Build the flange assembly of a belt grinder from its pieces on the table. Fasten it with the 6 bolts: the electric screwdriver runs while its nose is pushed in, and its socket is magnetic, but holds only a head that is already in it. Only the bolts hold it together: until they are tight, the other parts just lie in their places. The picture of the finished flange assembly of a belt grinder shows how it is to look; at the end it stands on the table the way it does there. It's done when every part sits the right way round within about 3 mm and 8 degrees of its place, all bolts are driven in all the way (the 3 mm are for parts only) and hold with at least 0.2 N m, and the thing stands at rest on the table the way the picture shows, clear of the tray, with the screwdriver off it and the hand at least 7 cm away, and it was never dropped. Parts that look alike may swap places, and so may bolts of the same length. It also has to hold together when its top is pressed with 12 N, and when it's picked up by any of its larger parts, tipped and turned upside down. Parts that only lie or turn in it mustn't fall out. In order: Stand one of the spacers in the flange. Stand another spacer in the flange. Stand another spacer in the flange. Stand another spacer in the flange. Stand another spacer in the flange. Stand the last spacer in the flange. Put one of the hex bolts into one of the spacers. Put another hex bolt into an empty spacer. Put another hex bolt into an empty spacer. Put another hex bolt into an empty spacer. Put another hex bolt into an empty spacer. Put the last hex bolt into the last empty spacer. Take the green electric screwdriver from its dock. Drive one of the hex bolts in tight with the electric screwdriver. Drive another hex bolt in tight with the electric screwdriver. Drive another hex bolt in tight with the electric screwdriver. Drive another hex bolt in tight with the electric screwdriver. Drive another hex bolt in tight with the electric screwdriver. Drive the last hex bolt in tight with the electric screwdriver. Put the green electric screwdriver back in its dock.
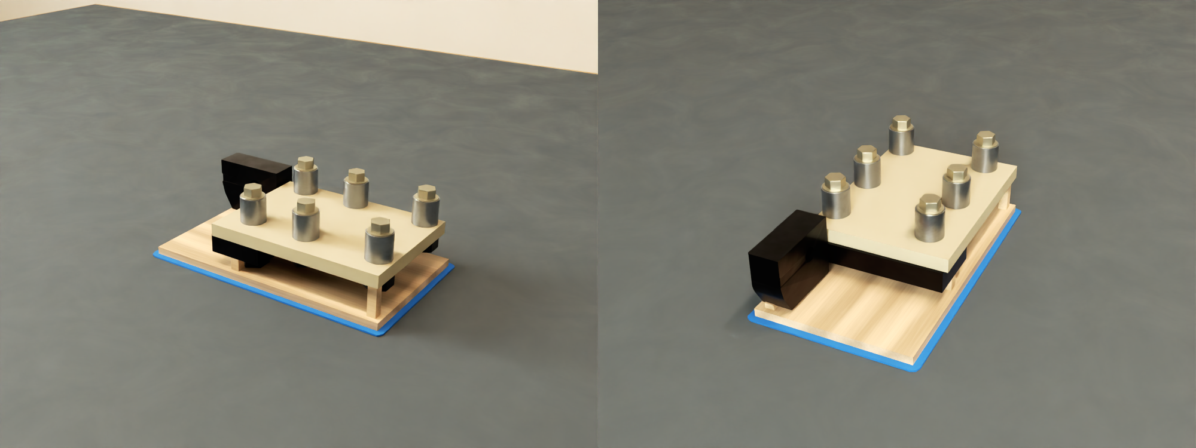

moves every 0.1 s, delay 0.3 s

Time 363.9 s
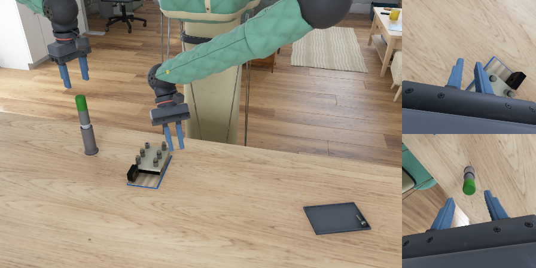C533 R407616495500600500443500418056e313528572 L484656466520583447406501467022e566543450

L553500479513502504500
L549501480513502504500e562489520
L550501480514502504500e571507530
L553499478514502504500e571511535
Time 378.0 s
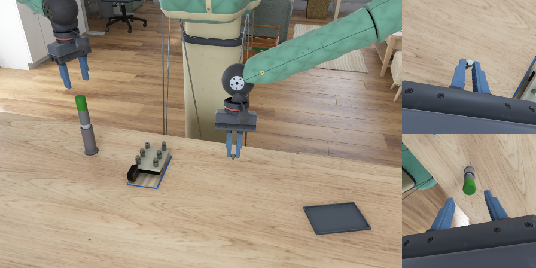C533 R407616496500600500443500418056e313528572 L521653457497596473400499508014e636540473

L451497525486500502500
L450497525486500502500
L453499525486500502500
L453499526486499502500
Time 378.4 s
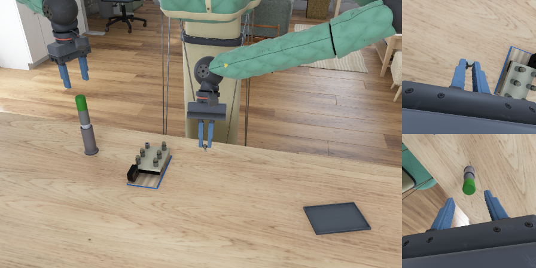C533 R407616495500600500443500418056e313528572 L500652467495589454400498507014e618551465

L454501525486499502500e434530494
L455502524486500502500
L456502524487500501500
L461501522489500501500
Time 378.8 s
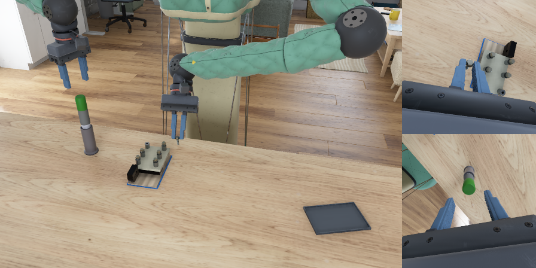C533 R407616496500600500443500418056e313528572 L480653477493578438400497507014e594564460

L470500517491500501500
L481499512494500501500
L491499506497500501500
L498500502
